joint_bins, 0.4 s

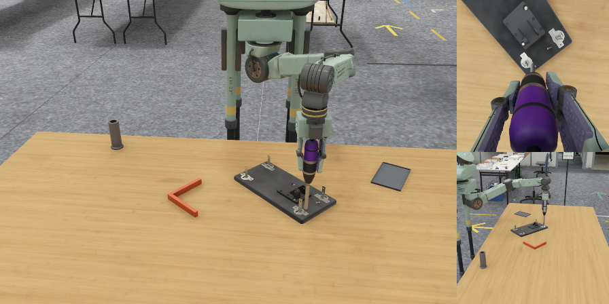R joints -50 105 84 71 -102 -101 -28, 812 143 182, -1 1 -100, -10 99 1, 36. Torso joints 602. Base. Camera 1822 23 788, -86 -9 -50, -10 100 -1

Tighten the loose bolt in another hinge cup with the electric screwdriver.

126 126 128 132 129 130 126 43 128 128 128 128
